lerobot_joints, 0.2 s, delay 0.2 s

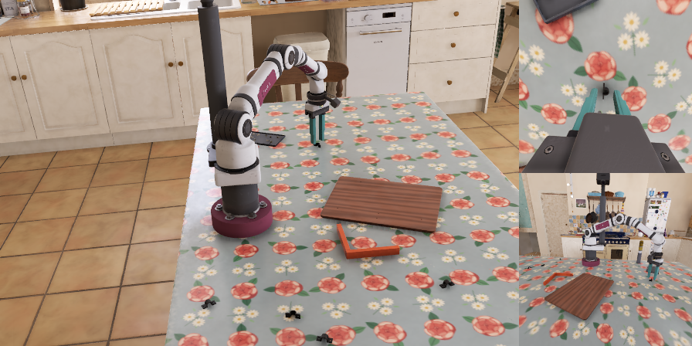R joints -59 64 57 -19 69 -87, 276 462 30, 0 1 -100, 79 61 0, 30. Camera 45 -1306 819, 1 89 -46, 100 -4 -7
{"j1.pos": -58.9, "j2.pos": 64.2, "j3.pos": 57.3, "j4.pos": -18.6, "j5.pos": 68.7, "j6.pos": -87.5, "grip.pos": 38}

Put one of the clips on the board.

{"j1.pos": -58.6, "j2.pos": 64.8, "j3.pos": 56.2, "j4.pos": -18.9, "j5.pos": 69.5, "j6.pos": -89.8, "grip.pos": 41}
